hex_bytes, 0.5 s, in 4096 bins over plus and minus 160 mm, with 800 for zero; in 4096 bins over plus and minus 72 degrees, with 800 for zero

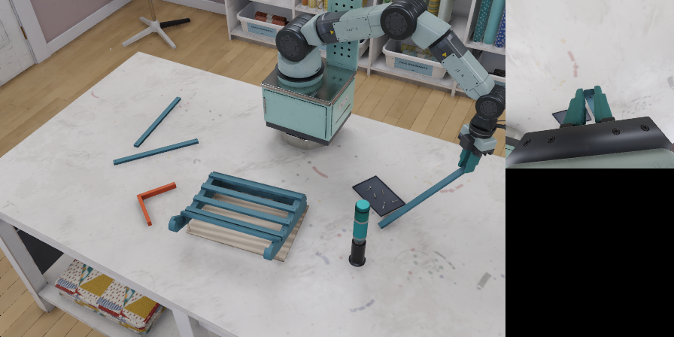R 545 1125 1133, -12 99 -5, 36 0 -93, 19. Camera 1272, -5 69 72, 100 7 0

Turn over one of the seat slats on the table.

96E807C957FE88D802E72
